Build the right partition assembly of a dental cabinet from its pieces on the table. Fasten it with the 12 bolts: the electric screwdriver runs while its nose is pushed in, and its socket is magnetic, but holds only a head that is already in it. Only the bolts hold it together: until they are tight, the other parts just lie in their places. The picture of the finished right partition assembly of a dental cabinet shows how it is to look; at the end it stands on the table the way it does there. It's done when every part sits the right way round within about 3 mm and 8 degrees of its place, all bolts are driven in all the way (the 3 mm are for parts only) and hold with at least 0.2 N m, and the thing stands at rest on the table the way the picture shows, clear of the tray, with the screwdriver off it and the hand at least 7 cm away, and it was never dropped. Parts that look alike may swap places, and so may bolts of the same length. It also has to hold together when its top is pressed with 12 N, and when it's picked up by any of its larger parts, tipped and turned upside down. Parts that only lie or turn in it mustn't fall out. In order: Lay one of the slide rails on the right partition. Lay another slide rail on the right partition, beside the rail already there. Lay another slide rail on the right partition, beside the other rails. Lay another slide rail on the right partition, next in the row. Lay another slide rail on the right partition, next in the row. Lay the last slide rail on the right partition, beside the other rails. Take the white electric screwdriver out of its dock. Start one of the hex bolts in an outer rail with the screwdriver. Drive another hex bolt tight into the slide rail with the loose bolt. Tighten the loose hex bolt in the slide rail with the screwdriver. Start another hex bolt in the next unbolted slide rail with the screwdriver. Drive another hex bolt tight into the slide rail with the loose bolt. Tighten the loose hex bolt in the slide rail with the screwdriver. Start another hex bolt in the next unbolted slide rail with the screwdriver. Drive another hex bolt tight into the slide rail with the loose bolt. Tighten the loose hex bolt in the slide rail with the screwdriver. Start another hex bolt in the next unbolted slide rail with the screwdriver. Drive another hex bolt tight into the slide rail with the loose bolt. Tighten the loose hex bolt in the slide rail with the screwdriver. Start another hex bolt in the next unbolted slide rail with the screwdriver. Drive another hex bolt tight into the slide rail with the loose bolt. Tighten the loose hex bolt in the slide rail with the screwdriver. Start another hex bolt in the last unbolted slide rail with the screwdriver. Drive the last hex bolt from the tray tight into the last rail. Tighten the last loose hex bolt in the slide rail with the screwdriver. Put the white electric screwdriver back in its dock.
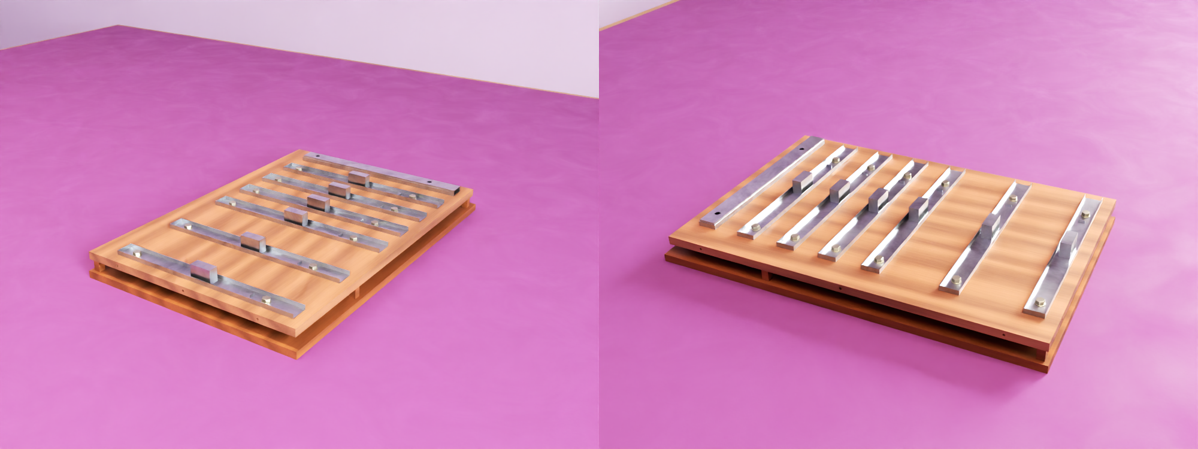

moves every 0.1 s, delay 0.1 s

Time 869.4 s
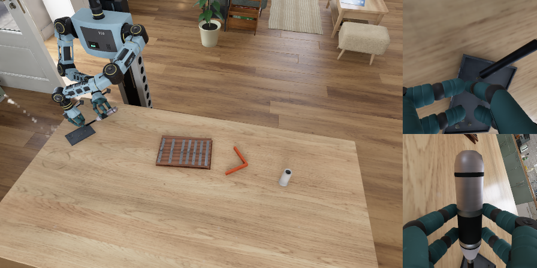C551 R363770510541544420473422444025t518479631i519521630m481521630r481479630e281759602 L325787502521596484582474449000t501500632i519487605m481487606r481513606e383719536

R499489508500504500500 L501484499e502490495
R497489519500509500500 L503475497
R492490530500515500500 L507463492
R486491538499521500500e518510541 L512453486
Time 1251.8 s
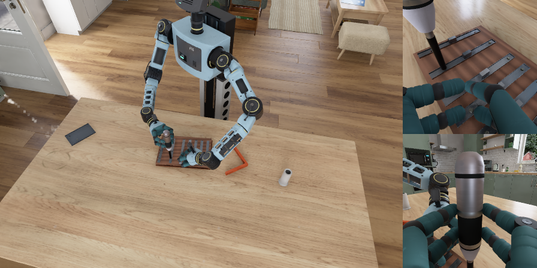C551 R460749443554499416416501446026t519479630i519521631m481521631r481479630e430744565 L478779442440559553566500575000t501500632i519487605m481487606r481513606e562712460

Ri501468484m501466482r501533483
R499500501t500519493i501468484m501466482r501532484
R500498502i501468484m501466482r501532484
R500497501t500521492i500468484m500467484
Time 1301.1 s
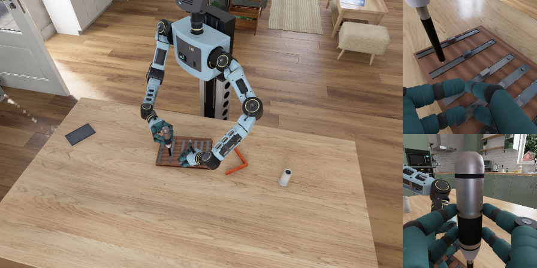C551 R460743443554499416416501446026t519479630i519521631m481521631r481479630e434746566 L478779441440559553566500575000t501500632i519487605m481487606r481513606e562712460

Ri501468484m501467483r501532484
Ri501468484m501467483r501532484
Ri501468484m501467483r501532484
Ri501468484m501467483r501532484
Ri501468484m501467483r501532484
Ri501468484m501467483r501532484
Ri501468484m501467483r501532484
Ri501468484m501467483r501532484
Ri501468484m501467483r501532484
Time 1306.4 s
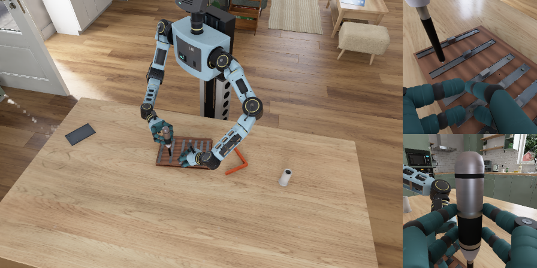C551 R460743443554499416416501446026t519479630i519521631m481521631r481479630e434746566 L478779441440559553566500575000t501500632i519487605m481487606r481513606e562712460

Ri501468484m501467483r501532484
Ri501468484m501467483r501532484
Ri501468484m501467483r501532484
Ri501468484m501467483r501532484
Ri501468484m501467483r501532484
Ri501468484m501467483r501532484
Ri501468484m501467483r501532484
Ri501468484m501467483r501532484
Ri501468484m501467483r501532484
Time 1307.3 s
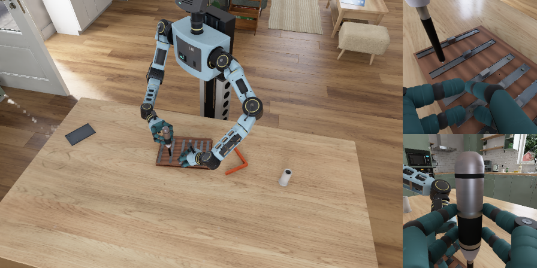C551 R460743443554499416416501446026t519479630i519521631m481521631r481479630e434746566 L478779441440559553566500575000t501500632i519487605m481487606r481513606e562712460

Ri501468484m501467483r501532484
Ri501468484m501467483r501532484
Ri501468484m501467483r501532484
Ri501468484m501467483r501532484
Ri501468484m501467483r501532484
Ri501468484m501467483r501532484
Ri501468484m501467483r501532484
Ri501468484m501467483r501532484
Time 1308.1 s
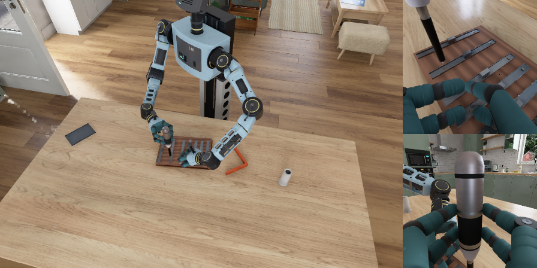C551 R460743443554499416416501446026t519479630i519521631m481521631r481479630e434746566 L478779441440559553566500575000t501500632i519487605m481487606r481513606e562712460

Ri501468484m501467483r501532484
Ri501468484m501467483r501532484
Ri501468484m501467483r501532484
Ri501468484m501467483r501532484
Ri501468484m501467483r501532484
Ri501468484m501467483r501532484
Ri501468484m501467483r501532484
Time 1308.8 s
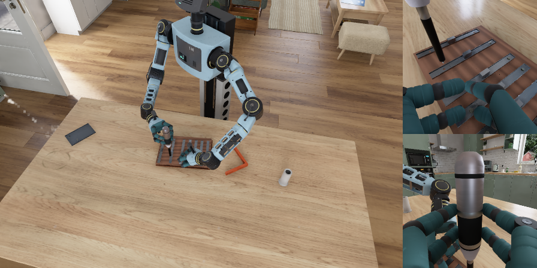C551 R460743443554499416416501446026t519479630i519521631m481521631r481479630e434746566 L478779441440559553566500575000t501500632i519487605m481487606r481513606e562712460

Ri501468484m501467483r501532484
Ri501468484m501467483r501532484
Ri501468484m501467483r501532484
Ri501468484m501467483r501532484
Ri501468484m501467483r501532484
Ri501468484m501467483r501532484
Ri501468484m501467483r501532484
Ri501468484m501467483r501532484
Ri501468484m501467483r501532484
Ri501468484m501467483r501532484
Ri501468484m501467483r501532484
Ri501468484m501467483r501532484
Ri501468484m501467483r501532484
Ri501468484m501467483r501532484
Ri501468484m501467483r501532484
Ri501468484m501467483r501532484
Ri501468484m501467483r501532484
Ri501468484m501467483r501532484
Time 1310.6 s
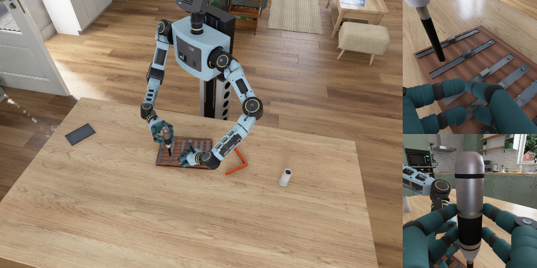C551 R460743443554499416416501446026t519479630i519521631m481521631r481479630e434746566 L478779441440559553566500575000t501500632i519487605m481487606r481513606e562712460

Ri501468484m501467483r501532484
Ri501468484m501467483r501532484
Ri501468484m501467483r501532484
Ri501468484m501467483r501532484
Ri501468484m501467483r501532484
Ri501468484m501467483r501532484
Ri501468484m501467483r501532484
Ri501468484m501467483r501532484
Ri501468484m501467483r501532484
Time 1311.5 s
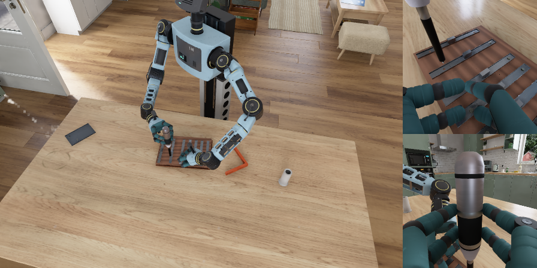C551 R460743443554499416416501446026t519479630i519521631m481521631r481479630e434746566 L478779441440559553566500575000t501500632i519487605m481487606r481513606e562712460

Ri501468484m501467483r501532484
Ri501468484m501467483r501532484
Ri501468484m501467483r501532484
Ri501468484m501467483r501532484
Ri501468484m501467483r501532484
Ri501468484m501467483r501532484
Ri501468484m501467483r501532484
Ri501468484m501467483r501532484
Ri501468484m501467483r501532484
Ri501468484m501467483r501532484
Ri501468484m501467483r501532484
Ri501468484m501467483r501532484
Ri501468484m501467483r501532484
Ri501468484m501467483r501532484
Ri501468484m501467483r501532484
Ri501468484m501467483r501532484
Ri501468484m501467483r501532484
Ri501468484m501467483r501532484
Ri501468484m501467483r501532484
Ri501468484m501467483r501532484
Ri501468484m501467483r501532484
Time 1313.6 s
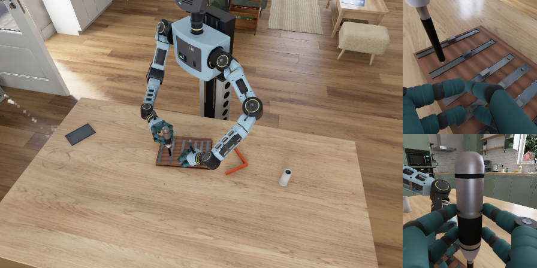C551 R460743443554499416416501446026t519479630i519521631m481521631r481479630e434746566 L478779441440559553566500575000t501500632i519487605m481487606r481513606e562712460

Ri501468484m501467483r501532484
Ri501468484m501467483r501532484
Ri501468484m501467483r501532484
Ri501468484m501467483r501532484
Ri501468484m501467483r501532484
Ri501468484m501467483r501532484
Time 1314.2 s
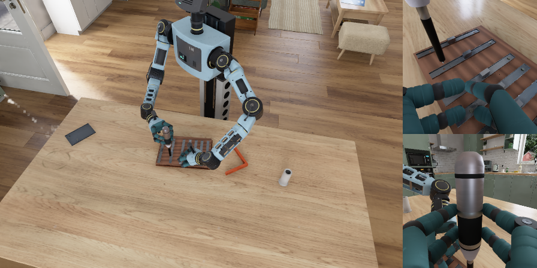C551 R460743443554499416416501446026t519479630i519521631m481521631r481479630e434746566 L478779441440559553566500575000t501500632i519487605m481487606r481513606e562712460

Ri501468484m501467483r501532484
Ri501468484m501467483r501532484
Ri501468484m501467483r501532484
Ri501468484m501467483r501532484
Ri501468484m501467483r501532484
Ri501468484m501467483r501532484
Ri501468484m501467483r501532484
Ri501468484m501467483r501532484
Ri501468484m501467483r501532484
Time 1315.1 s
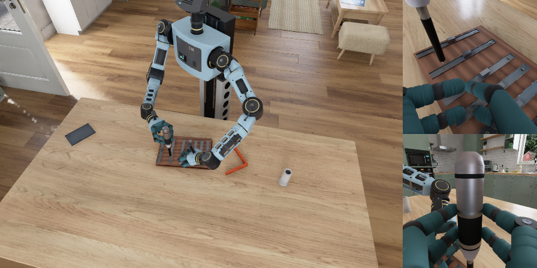C551 R460743443554499416416501446026t519479630i519521631m481521631r481479630e434746566 L478779441440559553566500575000t501500632i519487605m481487606r481513606e562712460

Ri501468484m501467483r501532484
Ri501468484m501467483r501532484
Ri501468484m501467483r501532484
Ri501468484m501467483r501532484
Ri501468484m501467483r501532484
Ri501468484m501467483r501532484
Ri501468484m501467483r501532484
Ri501468484m501467483r501532484
Ri501468484m501467483r501532484
Ri501468484m501467483r501532484
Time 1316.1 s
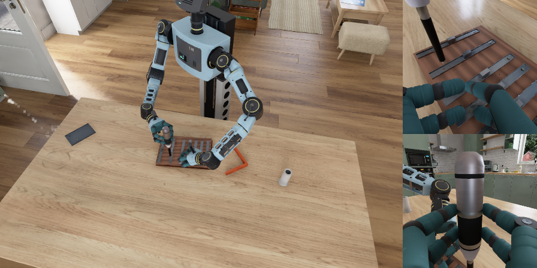C551 R460743443554499416416501446026t519479630i519521631m481521631r481479630e434746566 L478779441440559553566500575000t501500632i519487605m481487606r481513606e562712460

Ri501468484m501467483r501532484
Ri501468484m501467483r501532484
Ri501468484m501467483r501532484
Ri501468484m501467483r501532484
Ri501468484m501467483r501532484
Ri501468484m501467483r501532484
Ri501468484m501467483r501532484
Ri501468484m501467483r501532484
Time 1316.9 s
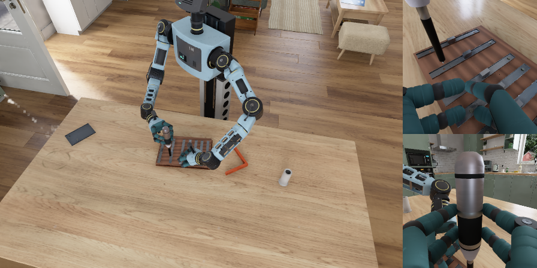C551 R460743443554499416416501446026t519479630i519521631m481521631r481479630e434746566 L478779441440559553566500575000t501500632i519487605m481487606r481513606e562712460

Ri501468484m501467483r501532484
Ri501468484m501467483r501532484
Ri501468484m501467483r501532484
Ri501468484m501467483r501532484
Ri501468484m501467483r501532484
Ri501468484m501467483r501532484
Ri501468484m501467483r501532484
Ri501468484m501467483r501532484
Ri501468484m501467483r501532484
Ri501468484m501467483r501532484
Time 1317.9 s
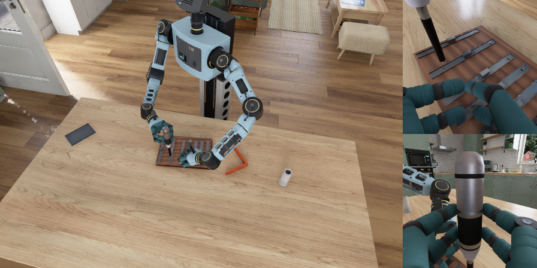C551 R460743443554499416416501446026t519479630i519521631m481521631r481479630e434746566 L478779441440559553566500575000t501500632i519487605m481487606r481513606e562712460

Ri501468484m501467483r501532484
Ri501468484m501467483r501532484
Ri501468484m501467483r501532484
Ri501468484m501467483r501532484
Ri501468484m501467483r501532484
Ri501468484m501467483r501532484
Ri501468484m501467483r501532484
Ri501468484m501467483r501532484
Ri501468484m501467483r501532484
Ri501468484m501467483r501532484
Ri501468484m501467483r501532484
Ri501468484m501467483r501532484
Ri501468484m501467483r501532484
R500499501i501468484m501467483r501532484
R500502500i501468484m501467483r501532484
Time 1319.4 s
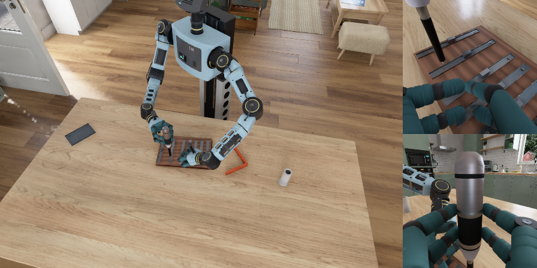C551 R460743443554499416416501446026t519479630i519521631m481521631r481479630e434746566 L478779441440559553566500575000t501500632i519487605m481487606r481513606e562712460

R500503499i501468484m501467483r501532484
R500503499i501468484m501467483r501532484
R500503500i501468484m501467483r501532484
R500502501i501468484m501467483r501532484
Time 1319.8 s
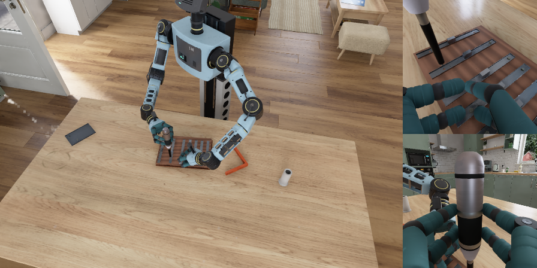C551 R460745442554499416416501446026t519479630i519521631m481521631r481479630e435746565 L478779441440559553566500575000t501500632i519487605m481487606r481513606e562712460

R500502502i501468484m501467483r501532484
R501501502i501468484m501467483r501532484
R501501502i501468484m501467483r501532484
Ri501468484m501467483r501532484
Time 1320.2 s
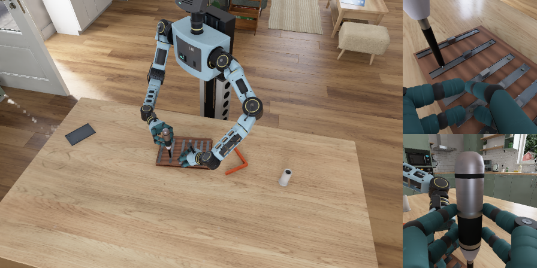C551 R460746442554499416416501446026t519479630i519521631m481521631r481479630e435746565 L478779441440559553566500575000t501500632i519487605m481487606r481513606e562712460

Ri501468484m501467483r501532484
Ri501468484m501467483r501532484
Ri501468484m501467483r501532484
Ri501468484m501467483r501532484
Ri501468484m501467483r501532484
Ri501468484m501467483r501532484
